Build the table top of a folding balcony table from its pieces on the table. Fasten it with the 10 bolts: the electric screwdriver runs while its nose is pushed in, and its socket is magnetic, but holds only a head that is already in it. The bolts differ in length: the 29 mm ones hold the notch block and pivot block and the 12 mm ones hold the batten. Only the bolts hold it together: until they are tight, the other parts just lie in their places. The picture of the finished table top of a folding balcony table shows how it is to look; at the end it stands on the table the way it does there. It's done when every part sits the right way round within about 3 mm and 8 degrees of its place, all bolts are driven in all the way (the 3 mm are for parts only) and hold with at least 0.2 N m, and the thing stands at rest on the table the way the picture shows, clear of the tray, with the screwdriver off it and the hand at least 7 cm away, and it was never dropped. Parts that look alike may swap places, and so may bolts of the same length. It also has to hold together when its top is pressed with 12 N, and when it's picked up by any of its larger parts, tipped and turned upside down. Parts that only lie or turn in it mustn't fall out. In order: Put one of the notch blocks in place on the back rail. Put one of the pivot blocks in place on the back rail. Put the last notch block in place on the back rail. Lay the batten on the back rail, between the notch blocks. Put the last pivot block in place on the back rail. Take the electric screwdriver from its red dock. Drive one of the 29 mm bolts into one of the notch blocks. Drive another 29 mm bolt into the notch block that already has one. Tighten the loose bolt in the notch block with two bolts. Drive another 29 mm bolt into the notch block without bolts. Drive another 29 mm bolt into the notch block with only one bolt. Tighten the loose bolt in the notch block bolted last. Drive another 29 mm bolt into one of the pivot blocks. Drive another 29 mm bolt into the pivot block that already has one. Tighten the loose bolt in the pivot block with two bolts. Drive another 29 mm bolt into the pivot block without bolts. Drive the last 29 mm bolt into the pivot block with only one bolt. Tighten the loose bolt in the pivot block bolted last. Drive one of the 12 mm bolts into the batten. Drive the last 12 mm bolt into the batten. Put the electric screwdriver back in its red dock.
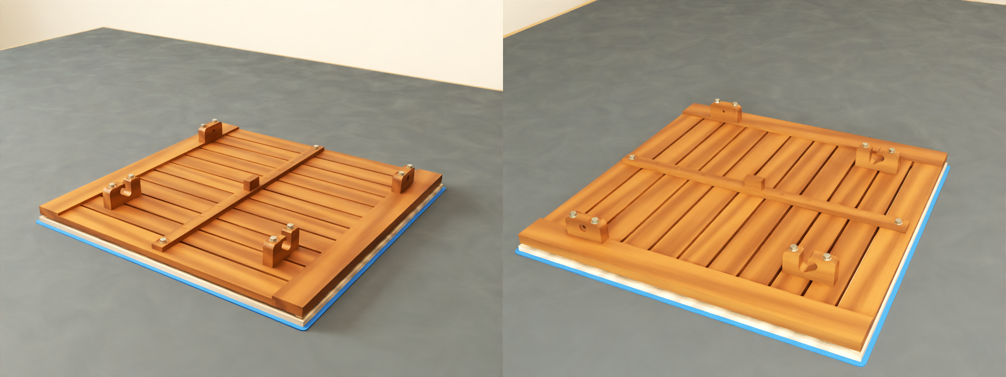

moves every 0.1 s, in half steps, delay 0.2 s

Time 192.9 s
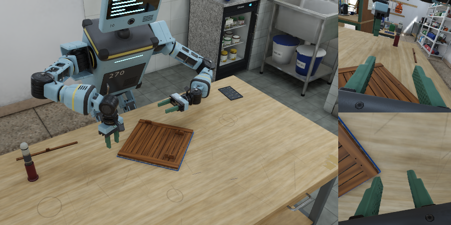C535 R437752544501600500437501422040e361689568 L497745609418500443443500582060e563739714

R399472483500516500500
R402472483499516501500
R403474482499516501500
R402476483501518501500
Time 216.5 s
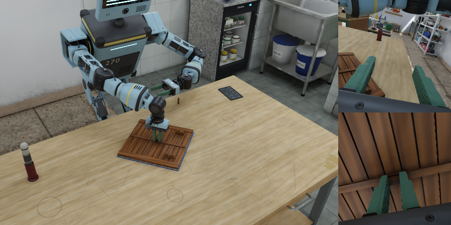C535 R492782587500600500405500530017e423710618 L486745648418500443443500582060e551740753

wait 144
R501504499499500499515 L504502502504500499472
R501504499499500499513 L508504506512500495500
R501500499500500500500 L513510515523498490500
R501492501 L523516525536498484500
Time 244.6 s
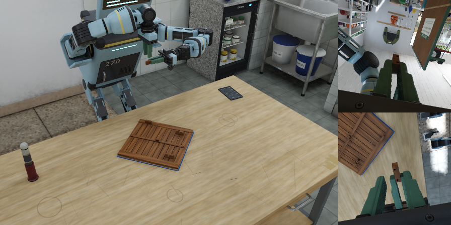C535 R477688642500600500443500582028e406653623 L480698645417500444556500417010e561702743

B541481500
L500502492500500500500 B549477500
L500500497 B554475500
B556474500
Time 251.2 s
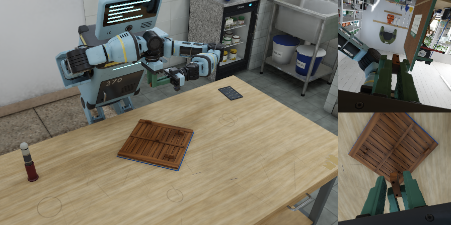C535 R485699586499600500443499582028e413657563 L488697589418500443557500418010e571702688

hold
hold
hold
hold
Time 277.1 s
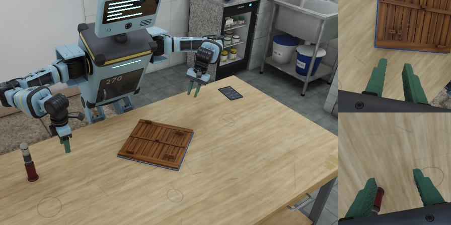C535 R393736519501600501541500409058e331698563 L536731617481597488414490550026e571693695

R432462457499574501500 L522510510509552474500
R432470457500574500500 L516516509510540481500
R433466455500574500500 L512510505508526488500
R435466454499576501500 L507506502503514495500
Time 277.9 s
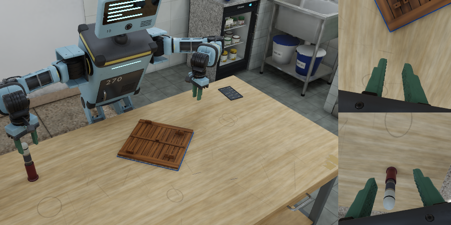C535 R365722499501600500436501423058e332696563 L542736620500600500443500582026e570692691

R477486480500530503500
R489492488499516501500
R496498496
hold
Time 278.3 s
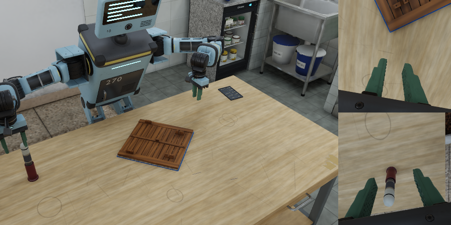C535 R359719494501600500418501443058e334695561 L542736620500600500443500582026e570692691

hold
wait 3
B499500500
B492504500
B478509500
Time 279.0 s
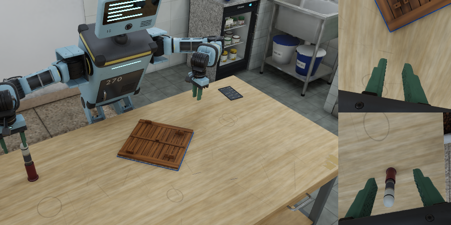C535 R359719494501600499418500443058e334695562 L542736620500600500443500582026e570692691

B464515499
B455519499
R498494507500500500500 B453520499
B457518500
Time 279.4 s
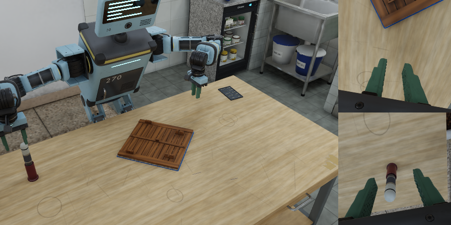C535 R356719506501600500418500443058e331695576 L539736631500600500443500582026e567692705

B468514500
B484507500
hold
hold
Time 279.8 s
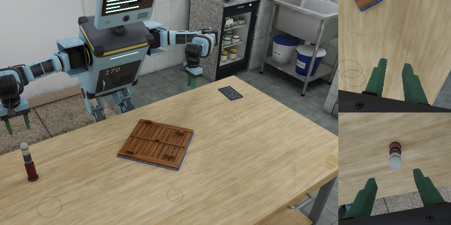C535 R352718525501600499418500443058e328695591 L536736650500600500443500582026e564692720

hold
hold
hold
hold
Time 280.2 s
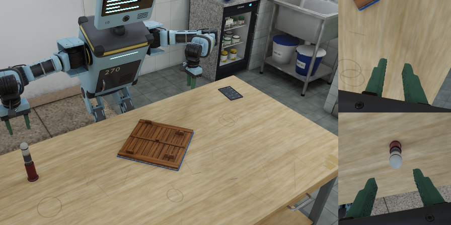C535 R353719523501600500418500443058e328695590 L536736648500600500443500582026e564692719

hold
hold
hold
hold
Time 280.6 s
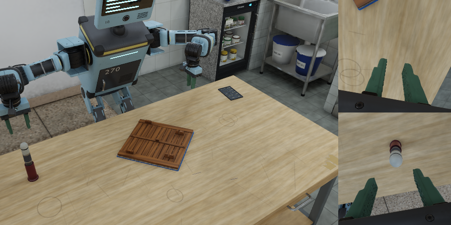C535 R353719523501600500418500443058e328695591 L536736648500600500443500582026e564692719

hold
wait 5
R500504500 L500504500
R501512501 L500514503
R501524501 L500524503
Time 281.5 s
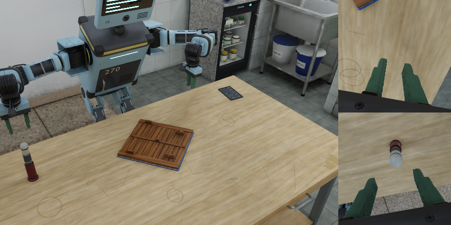C535 R353719524501600500418500443058e328695591 L536736648500600500443500582026e564692719

R503534503 L503530503
R503534503 L503532503
R503528500 L501528501
R501518499 L500520503
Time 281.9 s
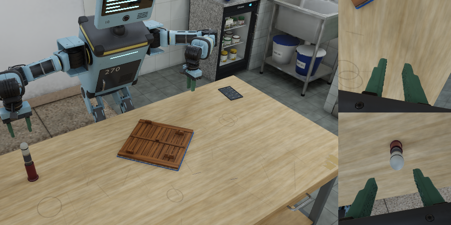C535 R353725524500600500418500443058e326697592 L536742649500600500443500582026e565695720

hold
hold
hold
hold
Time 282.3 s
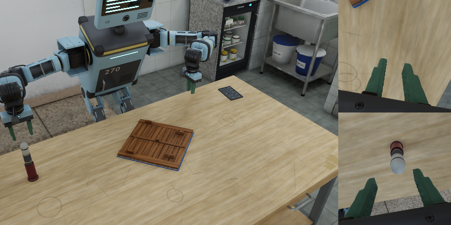C535 R353727524501600500418500443058e326697592 L536745649500600500443500582026e565696721

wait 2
R500502500
L501502499
R500504500e497492503 Le499492499
Re496482504 L500502500e497484500
Re495476507 Le496478501
Re495472507 L499504501e496478501
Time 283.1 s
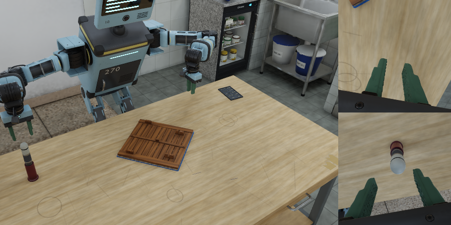C535 R353728524501600500418500443058e325695593 L536745649500600500443500582026e565695721

Re495468507 Le496474501
Re495466507 Le493472501
Re498464507 Le493470501
Re498464507 Le491470502
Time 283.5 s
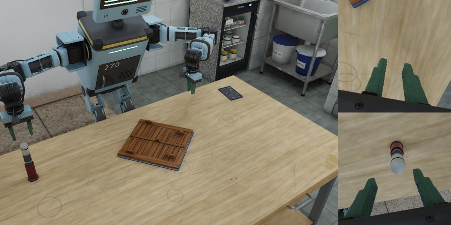C535 R353728524501600500418500443058e324689594 L536745649500600500443500582026e564689721

R500502500e500470506 L500502500e492474500
Re501474504 Le493476501
R500500500 L500500500
R500496500e500486503 L500496500e496488501
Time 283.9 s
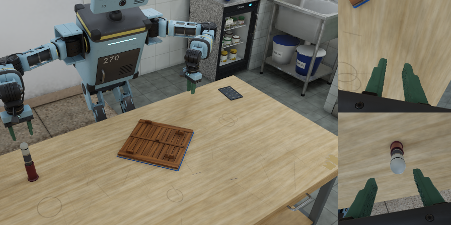C535 R353728524501600500418501443058e324682595 L536745649500600500443500582026e562683722

hold
hold
hold
hold
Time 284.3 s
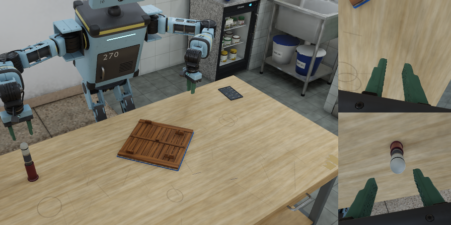C535 R353727524501600500418501443058e324680596 L536745649500600500443500582026e561682722

R500498500
hold
hold
hold
L500500500
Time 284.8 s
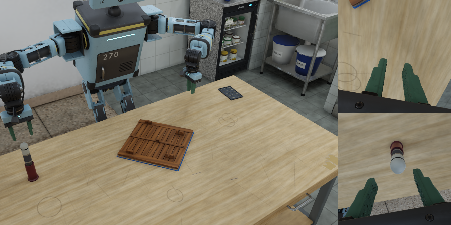C535 R353727524501600500418501443058e324680596 L536745649500600500443500582026e561682722

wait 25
R499504499
R499518499
R497536497
R493552498
R493566498
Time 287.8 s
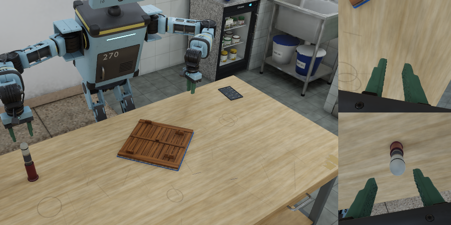C535 R353733524501600500418501443058e324681596 L536745649500600500443500582026e561682722

R494570500
R500570500
R503566500
R501558499
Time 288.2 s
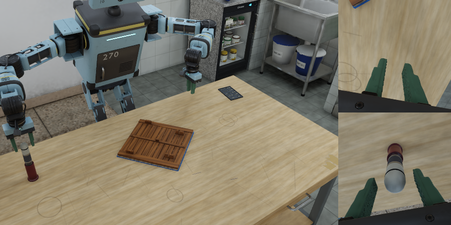C535 R352748524501600500418501443058e324685596 L536745649500600500443500582026e561682722

R500538500
R500520500
hold
R500502500
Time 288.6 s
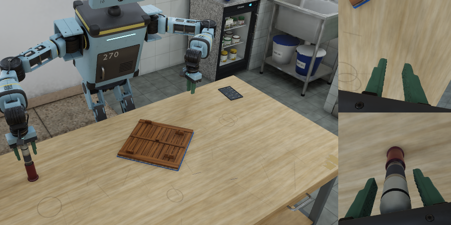C535 R352755523501600500417501444058e325687595 L536745649500600500443500582026e561682722

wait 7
R500502500
R500506500
R499506499500498500500
R499504499
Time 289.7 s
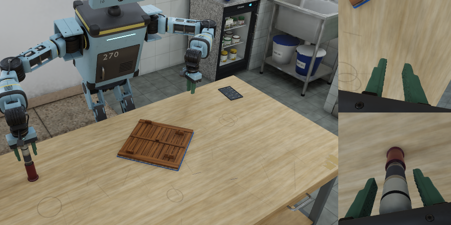C535 R352756523501600500417501444058e325687595 L536745649500600500443500582026e561682722

R499504499
R500506500
hold
R500504500
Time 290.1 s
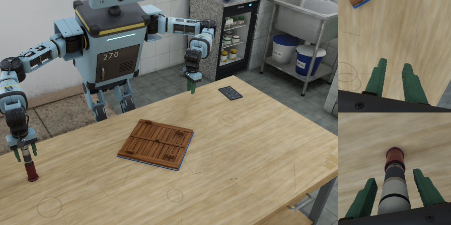C535 R352757523501600500418501443058e326688595 L536745649500600500443500582026e561682722

R500500500
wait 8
R500500500500500500460
R500500500500500500460
R500500500499500499460
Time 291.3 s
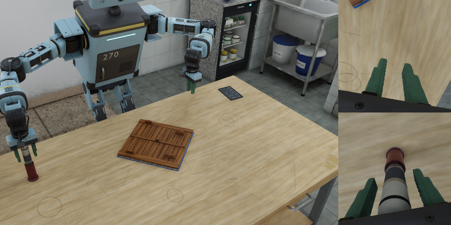C535 R352757523501600500418501443058e326688595 L536745649500600500443500582026e561682722

R500500500499500499460
R501500501500500500500
hold
hold
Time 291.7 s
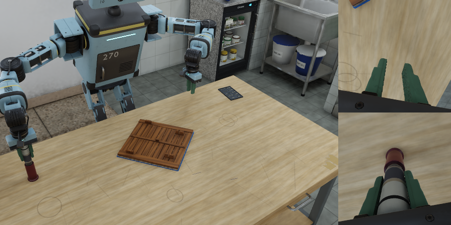C535 R352757523501600499418500443031e325688595 L536745649500600500443500582026e561682722

hold
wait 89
R501496501 L498502504500500500486
R503488500 L498508515500502500500
R503472500 L495518534500504500500
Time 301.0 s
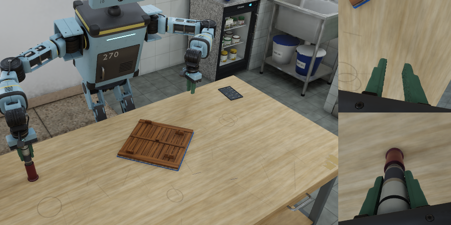C535 R352757523501600499418500443031e325688595 L536745649500600500443500582021e561682722

R501452501 L491530559500506500500
R498436504 L487542576500508500500
R497428503 L485552586500508500500
R499428501 L485554591500510500500
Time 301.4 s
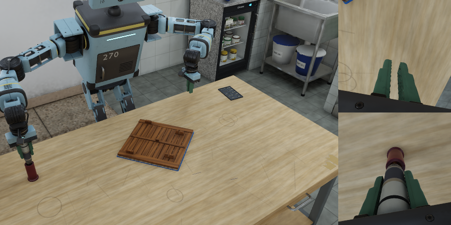C535 R352748524501600499418500443031e324685596 L534751661500600500447500585012e562684732

R507432507 L483552595500510500500
R522440515 L481548592500510500500
R544454528 L480546588500508500500
R563468540 L483538574500506500500
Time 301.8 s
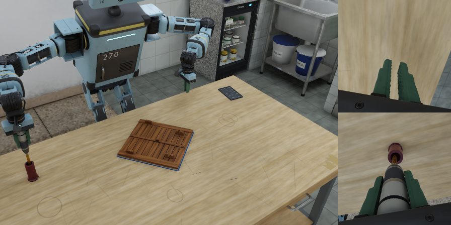C535 R353735525501600499418500443031e323682597 L531761678500600500453500588012e560687749

R578478551 L490526552500506500500
R586484557 L495514531
R589490557
R586492557 L500502503
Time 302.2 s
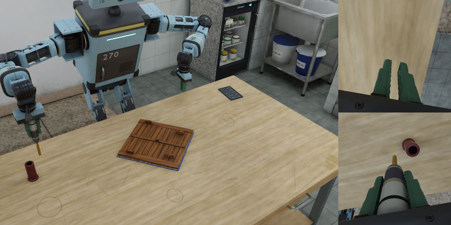C535 R367729534501600499418500443031e322681597 L528768692501600500457501590012e557688760

R586492557e518496487
R587488559
R590484562
R591486563
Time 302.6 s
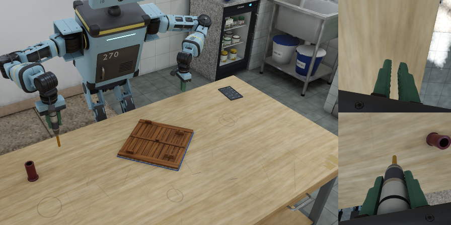C535 R389726548501600499418500443031e326681594 L528769693501600500457501590012e557688760

R590484559
R587486559
R586486557e557496471
R586482557
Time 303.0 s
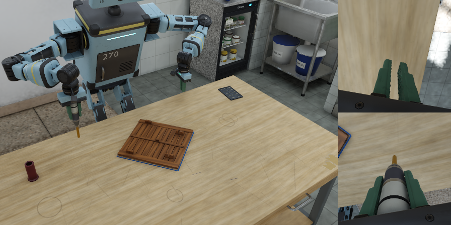C535 R406724560500600499418500443031e336682588 L528769693501600500457500590012e557688760

R587482559
R585486559
R578488557
R562490549
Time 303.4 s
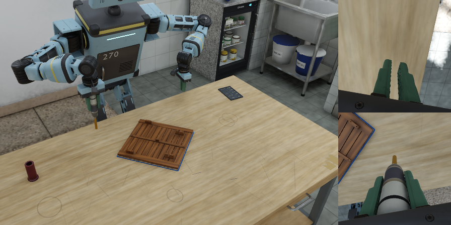C535 R427720574500600500418500443031e351682582 L528769693501600500457500590012e557688760

R543492534e542492490
R524496518
R509498508
hold
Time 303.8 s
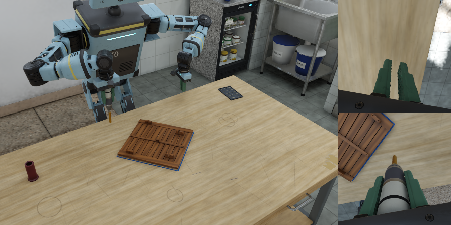C535 R437719582500600500418500443031e361681580 L528769693500600500457500590012e557688760

R500498500
hold
hold
hold
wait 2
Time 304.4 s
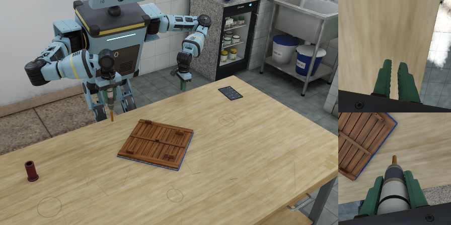C535 R437719582501600500418500443031e361681580 L528769693501600500457500590012e557688760

B501503500
B502507500
R503498500 B502511500
B503515500
B504518499
B505521499
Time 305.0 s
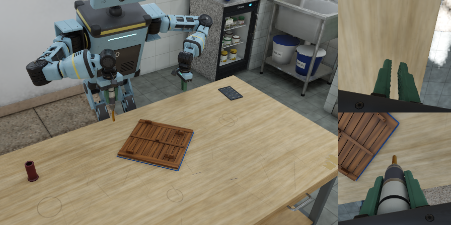C535 R440719583501600500418500443031e365681581 L531769694501600500457500590012e561688761

B505524500
B506527500
B506530499
B507532499
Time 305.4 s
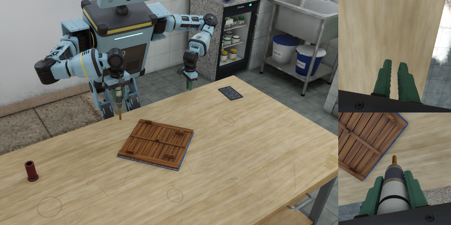C535 R449719587501600500418500443031e375681585 L540769698501600500457500590012e571688765

B507534499
B508536499
B508537499
B508538500
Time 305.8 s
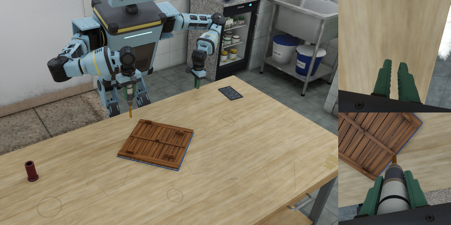C535 R462719593501600500418500443031e388681591 L554769703501600500457500590012e585688770

B508539500
B509539499
B509538499
B508538499
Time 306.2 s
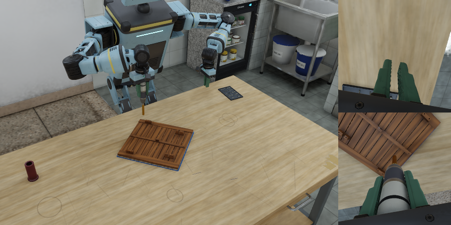C535 R478719599501600500418500443031e404681598 L569769709501600500457501590012e601688777

L499500499 B508537499
B508536499
B508534500
B507532500
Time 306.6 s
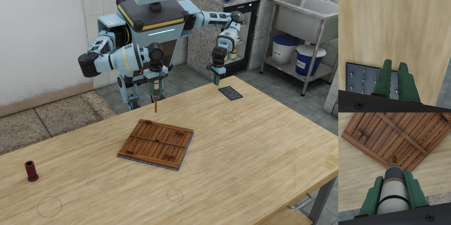C535 R493719605501600500418500443031e419681604 L585769715501600500458501591012e617688782

B506530499
B506527499
B505524499
B505522500
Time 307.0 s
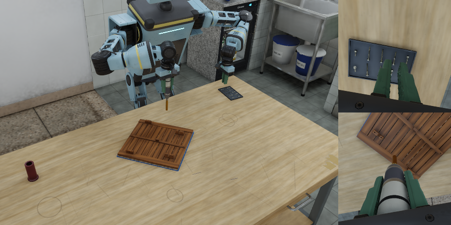C535 R506719610500600500417500444031e431681609 L598769720500600500458500591012e630688787

B504519500
B503515500
B502511499
B502507500
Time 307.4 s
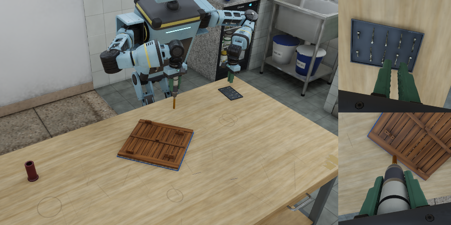C535 R515719614500600500417500444031e439681612 L607769723500600500458500591012e638688790

hold
hold
hold
hold
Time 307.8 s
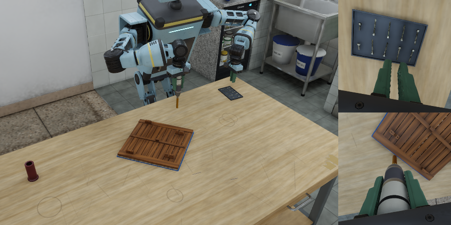C535 R517719615500600500417500444031e441681613 L609769724500600500458500591012e639688791

hold
hold
hold
hold
